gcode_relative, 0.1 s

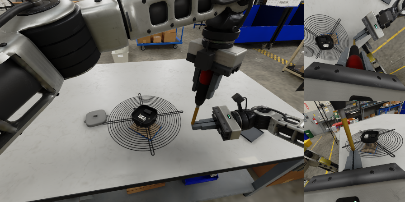R 421 -151 888, 2 98 -22, 100 -2 0, 2. L 422 -140 1038, 0 0 -100, -78 -62 0, 35. Base. Head 0 40. Camera 125 0 1248, 77 0 -64, 0 -100 0

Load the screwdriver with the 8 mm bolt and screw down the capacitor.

T1 G91 G1 X-0.4 Y0.0 Z-0.2 A0.0 B0.0 C0.0 S0.0
T2 G91 G1 X0.0 Y0.0 Z0.0 A0.0 B0.0 C0.0 S24.7
